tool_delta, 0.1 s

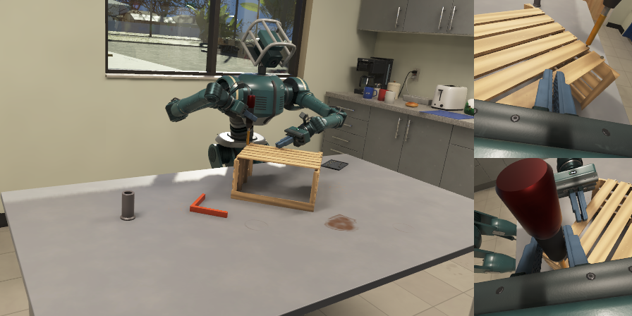R 85 316 1703, 75 49 44, 51 -1 -86, 29. L 212 420 1703, -80 37 -48, -51 1 86, 4. Base. Camera 589, 2 28 96, 100 -8 0

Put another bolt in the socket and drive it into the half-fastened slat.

R498500501500500500471 L497500501500499500503 B500500500
